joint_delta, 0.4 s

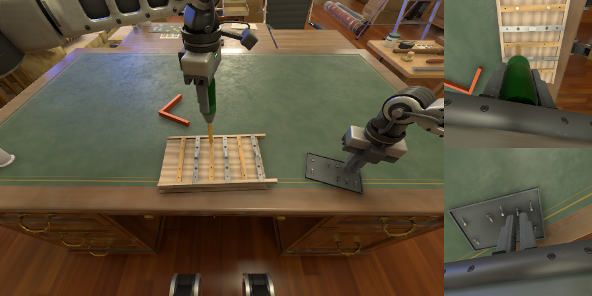R joints 74 71 -90 103 -99 77 55, 407 -359 30, 0 0 -100, -36 -93 0, 8. L joints 98 16 -90 81 -82 94 -37, 477 34 198, -1 -1 -100, -98 21 1, 38. Torso joints 349. Base. Head 0 50. Camera 117 0 458, 64 0 -77, 0 -100 0

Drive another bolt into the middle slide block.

R491494483484497471534501 L491500495502492491501462 T503
